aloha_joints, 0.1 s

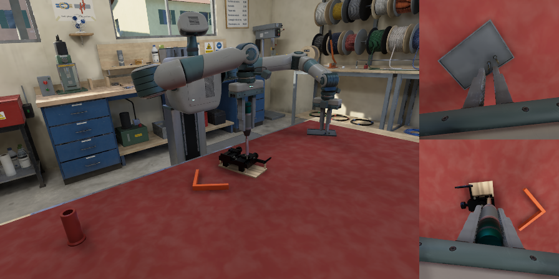R joints 95 29 -81 100 -84 100 -108, 595 -111 202, -1 0 -100, 0 -100 0, 34. L joints 101 69 -114 100 -89 75 128, 552 494 39, 0 0 -100, 99 13 0, 17. Torso joints 608. Base. Camera 1245 -705 481, -79 51 -35, 57 82 -7
[1.759, 1.204, -1.993, 1.751, -1.548, 1.315, 2.228, 0.13, 1.652, 0.500, -1.417, 1.745, -1.463, 1.749, -1.878, 0.26, 0.608, 0.000, 0.000, 0.000]

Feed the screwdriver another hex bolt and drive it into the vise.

[1.743, 1.207, -1.996, 1.743, -1.554, 1.299, 2.210, 0.10, 1.643, 0.504, -1.420, 1.751, -1.473, 1.742, -1.878, 0.00, 0.608, 0.000, 0.000, 0.000]
